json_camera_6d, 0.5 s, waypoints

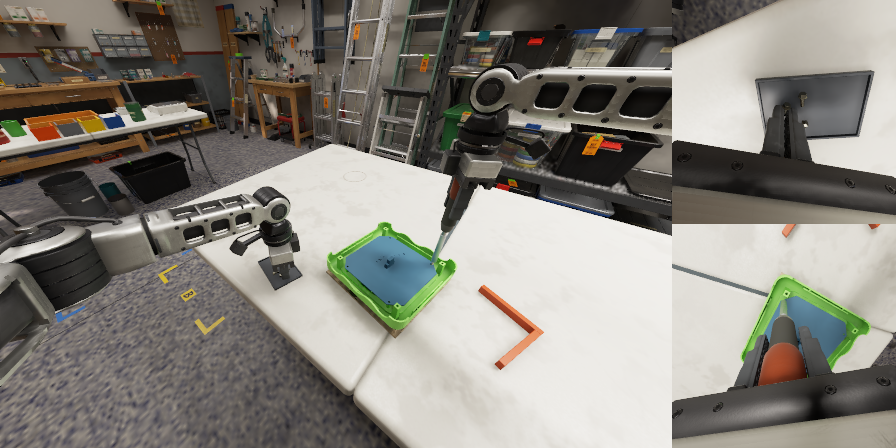R 239 -33 457, 0 79 62, -15 61 -78, 35. L -131 126 578, 0 79 62, -33 -58 74, 3. Base. Head -6 38. Camera 470, 0 -79 -62
{"right": {"position": [0.239, -0.033, 0.457], "rotation": [0.989, 0.089, -0.122, -0.151, 0.610, -0.778], "gripper": 0.035}, "left": {"position": [-0.131, 0.126, 0.578], "rotation": [-0.946, 0.199, -0.257, -0.325, -0.584, 0.744], "gripper": 0.003}, "base": [0.000, 0.000, 0.000], "head": [-0.104, 0.664]}

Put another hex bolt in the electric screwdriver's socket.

{"right": {"position": [0.236, -0.034, 0.458], "rotation": [0.989, 0.091, -0.121, -0.151, 0.610, -0.778], "gripper": 0.000}, "left": {"position": [-0.131, 0.127, 0.579], "rotation": [-0.945, 0.200, -0.258, -0.327, -0.584, 0.743], "gripper": 0.004}, "base": [0.000, 0.000, 0.000], "head": [-0.105, 0.664]}
